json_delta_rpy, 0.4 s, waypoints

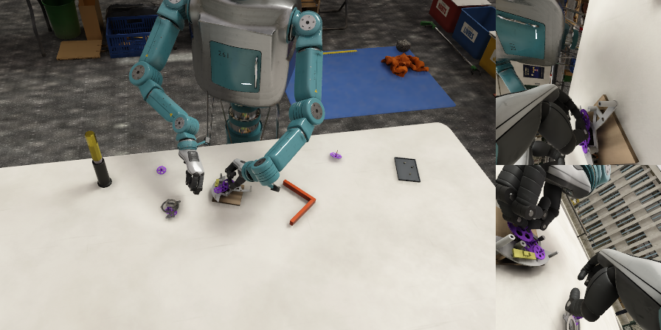R 632 29 810, 47 -1 -88, 66 67 35, 10, tips 17 29 107, 18 65 108, 6 43 74. L 540 117 793, 24 -52 -82, 88 47 -5, 0, tips 18 -38 106, 20 -52 108, 6 -44 67. Base. Camera 1429 444 1876, -66 -19 -72, -32 95 4

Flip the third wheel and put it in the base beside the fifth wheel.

{"right": {"position": {"x": 0.2, "y": -0.2, "z": 0.5}, "grip": 0.11, "thumb": {"thumb_x": 0.0, "thumb_y": -0.2, "thumb_z": 0.1}, "index": {"index_x": -0.2, "index_y": -0.5, "index_z": -1.0}, "middle": {"middle_x": -0.3, "middle_y": 0.4, "middle_z": -0.4}}, "left": {"position": {"x": 0.0, "y": -0.5, "z": -0.4}, "rotation": {"roll": 0.1, "pitch": 0.0, "yaw": 0.0}, "thumb": {"thumb_x": 0.0, "thumb_y": -3.0, "thumb_z": -2.0}, "index": {"index_x": -0.3, "index_y": 3.3, "index_z": -1.7}, "middle": {"middle_x": 0.0, "middle_y": 0.0, "middle_z": -0.1}}, "base": {"forward": 0.1, "left": 0.2, "turn_left": -0.1}}
